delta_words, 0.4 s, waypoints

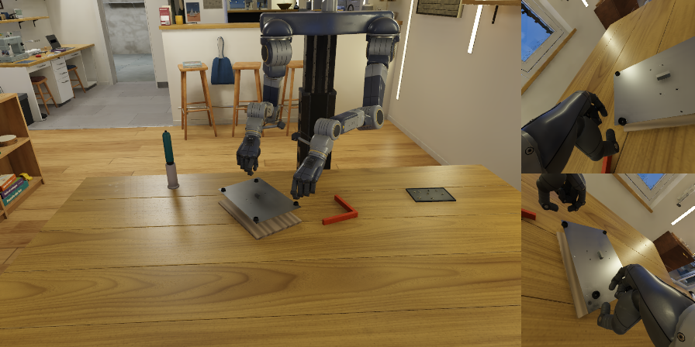R -39 589 1192, -2 100 -4, -27 -4 -96, 14, tips 17 26 106, 17 68 107, 7 43 74, -10 40 66, -21 39 60. L 125 587 1006, -3 100 -5, 59 6 80, 15, tips 17 -26 106, 17 -68 108, 7 -44 74, -10 -40 66, -21 -39 59. Base. Camera 677, -1 44 90, 100 2 0

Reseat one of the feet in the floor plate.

R right 0 open 1t499500500i500500500m500500499r500500500l500500500 L left 11 down 17 away 3 tipaway 0t500500500i500499500m500500500r500500500l500499498 B500500500
